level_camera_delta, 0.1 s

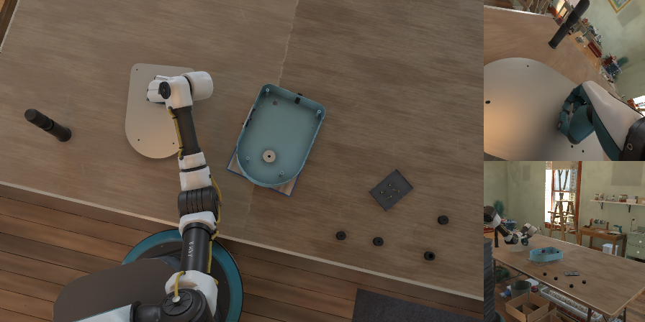R -238 1206 420, -8 99 11, -99 -9 14, 0, tips 17 35 107, 19 53 109, 6 45 63, -10 43 56, -22 42 51. Base. Camera 1259, 0 98 19, 100 0 0

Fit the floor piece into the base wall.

R500464499500500500500t503517489i504484488m500500501r500500500l501500500 B500500500
